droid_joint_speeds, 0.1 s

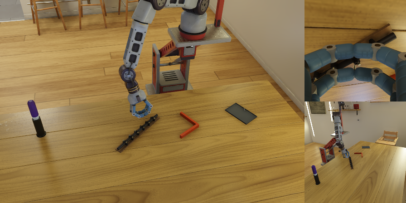R joints 51 64 90 -141 -36 -4, 653 -396 47, 26 27 -93, -19 96 23, 0, tips 18 -6 129, 18 4 129, -18 6 130, -18 -8 130. Torso joints 531. Base. Camera 1802 -615 1125, -75 17 -64, 22 98 1

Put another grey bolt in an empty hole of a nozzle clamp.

[-0.11, -0.03, 0.00, -0.26, 0.22, -0.67, 1.00, 0.000, 0.000, 0.000, 0.000, 0.000, 0.000, 0.000, 0.000, 0.000, 0.000, 0.000, 0.000, 0.000, 0.000, 0.000, 0.00]
